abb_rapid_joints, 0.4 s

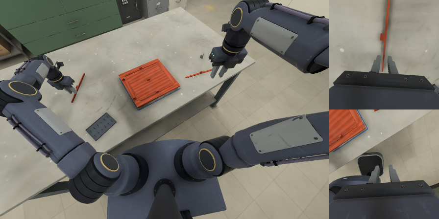R joints -9 1 -8 101 -20 79 5, 372 -290 282, 1 1 -100, 0 -100 -1, 27. L joints 32 58 12 46 -30 71 -29, 582 493 36, -1 0 -100, -20 -98 1, 20. Torso joints 455. Base. Camera 35 -9 689, 45 -7 -89, -16 -99 0
T_ROB_R: MoveAbsJ [-8.9,0.5,-8.1,101.1,-20.2,79.1,4.9], vmax, fine, tool0;
T_ROB_R: g_MoveTo 26.8;
T_ROB_L: MoveAbsJ [31.8,57.5,11.8,45.8,-29.5,70.7,-29.1], vmax, fine, tool0;
T_ROB_L: g_MoveTo 20.0;
Set_torso [455.3];
Set_base [0.0,0.0,0.0];

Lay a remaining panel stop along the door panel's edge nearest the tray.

T_ROB_L: MoveAbsJ [32.4,59.5,11.4,45.9,-29.7,68.4,-29.1], vmax, fine, tool0;
T_ROB_L: g_MoveTo 23.0;
